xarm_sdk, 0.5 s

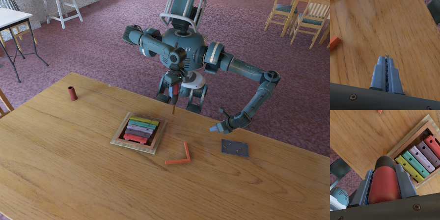R 397 116 1053, -1 -1 -100, 92 -39 0, 35. L 348 339 846, -16 -60 -78, -87 46 -17, 2. Base. Camera 1203 427 1718, -67 -30 -67, -43 90 3
right.set_servo_cartesian([396.8, 116.3, 1053.2, -179.9, 0.6, 66.8])
right.set_gripper_position(270)
left.set_servo_cartesian([348.2, 339.3, 846.1, -167.5, -36.9, -125.2])
left.set_gripper_position(14)
base.move(0.0, 0.0, 0.0)

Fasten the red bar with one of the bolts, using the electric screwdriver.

right.set_servo_cartesian([370.5, 132.1, 1051.1, -179.9, 0.6, 63.3])
right.set_gripper_position(0)
left.set_servo_cartesian([363.7, 223.5, 851.6, -168.9, -69.5, -116.5])
left.set_gripper_position(0)
